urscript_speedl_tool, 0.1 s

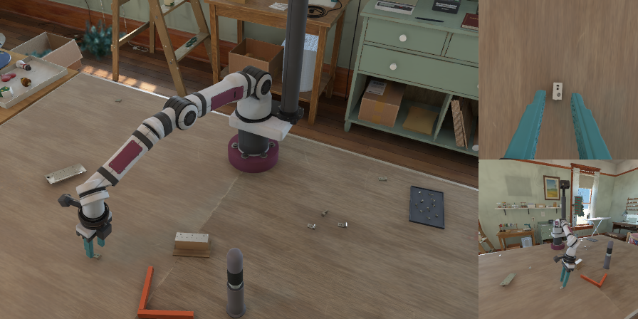R -383 914 680, -23 97 11, 49 2 87, 30. Camera 1718, -1 67 75, 100 1 0

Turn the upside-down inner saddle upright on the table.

speedl(in_tool([-0.003, -0.003, 0.003, 0.00, 0.02, -0.05]), a=5)
rq_move(159)
